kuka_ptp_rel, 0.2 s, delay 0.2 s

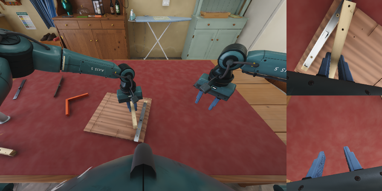R joints 101 59 -102 113 -86 85 -87, 420 -259 172, 1 -1 -100, 64 77 0, 46. L joints 101 17 -123 87 -70 59 -110, 469 54 75, -7 -9 -99, -17 98 -7, 18. Torso joints 357. Base. Head 0 45. Camera 111 0 528, 71 0 -71, 0 -100 0

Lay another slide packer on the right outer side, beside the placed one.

R: PTP_REL {A1 0.41, A2 0.02, A3 0.24, A4 -0.01, A5 0.41, A6 0.46, A7 -0.04}
L: PTP_REL {A1 0.48, A2 -0.67, A3 -2.28, A4 0.44, A5 -1.06, A6 -1.43, A7 -5.30}
L: GRIP(0.4)
SET_torso({t1 -3.8})
